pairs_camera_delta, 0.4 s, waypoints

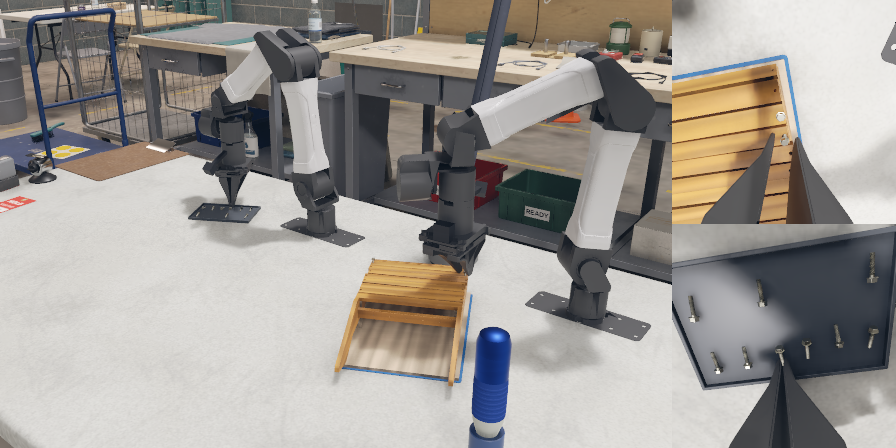R -252 -50 1711, 2 93 38, -99 -4 14, 1. L 221 75 1216, 3 92 39, 81 21 -55, 16. Camera 618, -2 -92 -38

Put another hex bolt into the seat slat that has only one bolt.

R: position x=+2 y=+0 z=-2 rotation rx=-0.4 ry=+0.2 rz=-0.4 grip=-1 | L: position x=+0 y=+0 z=+0 rotation rx=+0.0 ry=-0.1 rz=+0.0
